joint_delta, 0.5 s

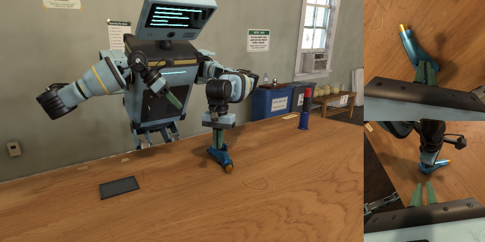R joints 99 50 -55 131 84 -74 12, 443 -102 974, 27 58 -77, 91 -42 0, 12. L joints 108 9 -81 78 -103 94 7, 544 5 824, 0 0 -100, -87 -50 0, 5. Torso joints 354. Base. Camera 1115 -438 1143, -85 44 -29, 47 88 -5

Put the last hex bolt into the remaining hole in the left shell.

L490499495494493489495495 B500500500
